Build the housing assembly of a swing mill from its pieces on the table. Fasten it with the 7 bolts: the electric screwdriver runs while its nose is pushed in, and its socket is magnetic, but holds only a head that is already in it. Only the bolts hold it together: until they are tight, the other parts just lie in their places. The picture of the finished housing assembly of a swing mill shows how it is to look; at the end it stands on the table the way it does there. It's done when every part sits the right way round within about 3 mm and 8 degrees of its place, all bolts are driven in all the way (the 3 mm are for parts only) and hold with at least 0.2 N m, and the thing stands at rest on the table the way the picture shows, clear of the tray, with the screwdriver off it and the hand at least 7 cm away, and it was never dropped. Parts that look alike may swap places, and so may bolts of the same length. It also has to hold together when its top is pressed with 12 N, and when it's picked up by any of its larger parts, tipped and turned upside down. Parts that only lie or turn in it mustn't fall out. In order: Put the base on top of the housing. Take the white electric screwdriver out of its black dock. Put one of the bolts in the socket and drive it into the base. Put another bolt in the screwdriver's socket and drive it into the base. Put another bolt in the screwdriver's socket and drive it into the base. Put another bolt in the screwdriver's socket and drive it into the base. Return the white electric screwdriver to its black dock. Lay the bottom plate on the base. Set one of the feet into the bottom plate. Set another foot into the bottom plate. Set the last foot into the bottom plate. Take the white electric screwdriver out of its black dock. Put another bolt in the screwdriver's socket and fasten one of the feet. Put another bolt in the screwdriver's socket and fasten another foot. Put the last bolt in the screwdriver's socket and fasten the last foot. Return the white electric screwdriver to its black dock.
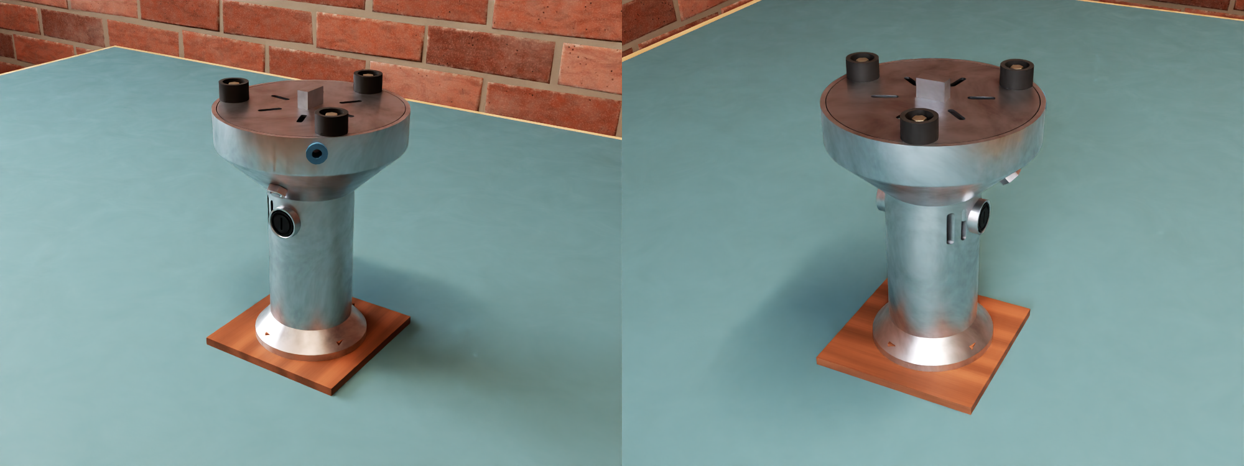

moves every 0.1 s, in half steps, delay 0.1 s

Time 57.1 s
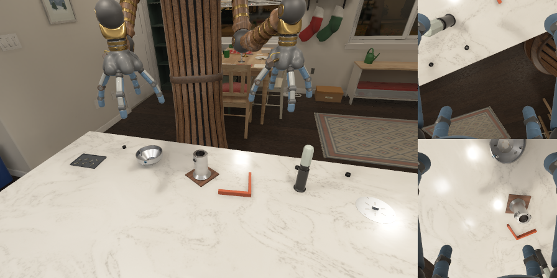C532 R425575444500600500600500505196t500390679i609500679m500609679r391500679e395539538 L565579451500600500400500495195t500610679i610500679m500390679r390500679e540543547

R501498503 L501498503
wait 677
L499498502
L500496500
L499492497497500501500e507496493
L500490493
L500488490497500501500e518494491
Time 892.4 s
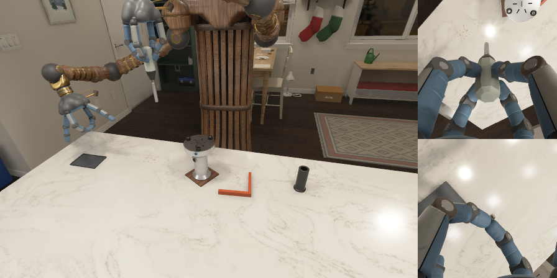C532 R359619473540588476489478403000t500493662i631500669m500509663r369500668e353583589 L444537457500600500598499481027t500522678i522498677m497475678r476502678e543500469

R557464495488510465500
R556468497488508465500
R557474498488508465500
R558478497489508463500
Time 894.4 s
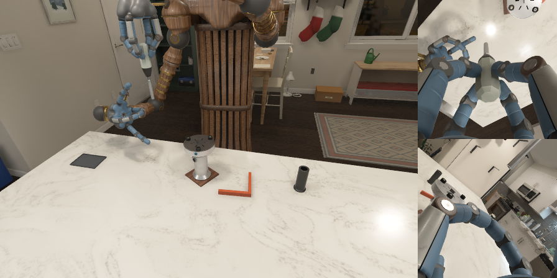C532 R423600466584481449448498415000t500493662i631500669m500508662r369500668e409642592 L442535457500600499598500481027t500522678i522497677m496476678r476503678e540500470

R562498470499500497500e516506484
R551498475
R537500482
R524500490
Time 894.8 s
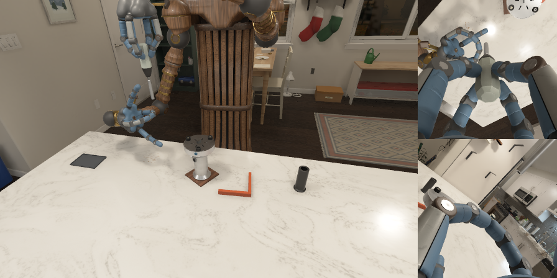C532 R436600459583477450448500414000t500493662i631500669m500508662r369500668e415644588 L442536457500600499598500481027t500522678i522497677m496476678r476503678e540499470

hold
hold
hold
hold
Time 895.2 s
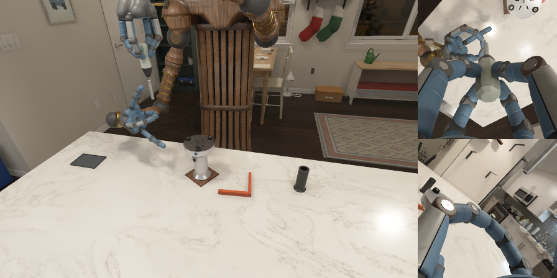C532 R438601458583477449448500415000t500493662i631500669m500508662r369500668e416645588 L442536457500600499598500481027t500522678i522497677m496476678r476503678e540500470

hold
Lm503533479
hold
Lr532498480
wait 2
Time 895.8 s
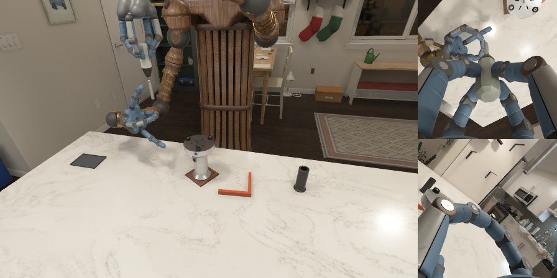C532 R438601458583477449448500415000t500493662i631500669m500508662r369500668e416645588 L442536457500600499598500481027t500522678i522498677m497476678r476502678e540500470

Lm502533479r532499480
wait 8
Lm501533479
hold
hold
hold
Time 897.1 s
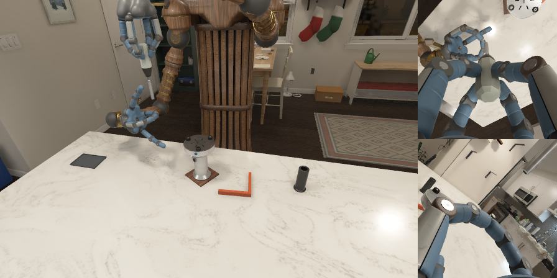C532 R438601458583477449448500415000t500493662i631500669m500508662r369500668e416645588 L442536457500600499598500481027t500522678i522498677m496476678r476502678e540500470

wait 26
Li471501481
L501498503500504500500
L499502504500508500500
L497510505499512502500
L495516504497520501500
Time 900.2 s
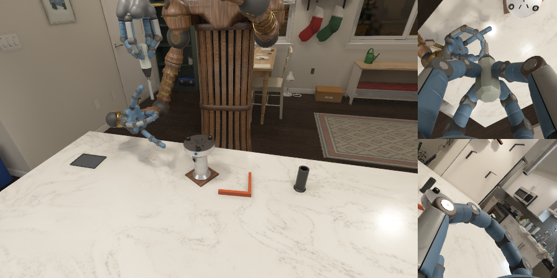C532 R438601458583477449448500415000t500493662i631500669m500508662r369500668e416645588 L442536457500600499598500478027t500522678i522497677m496476678r476502678e539500470

L492522504497526501500
L489526505499530502500e489516498
L489528505499530502500
L491526506497528501500
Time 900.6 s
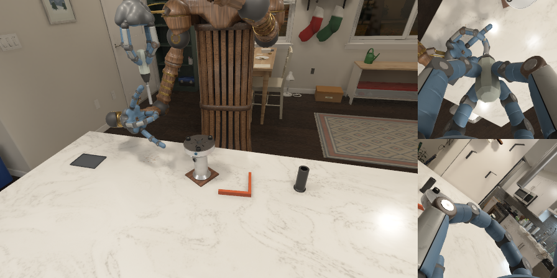C532 R438601458583477449448500415000t500493662i631500669m500508662r369500668e416645588 L439542458499600498592500460027t500522678i522497677m496476678r476502678e538503469

L494526505497524501500m502533479
L499526504500516500500
L503524502500508500500
L504520501
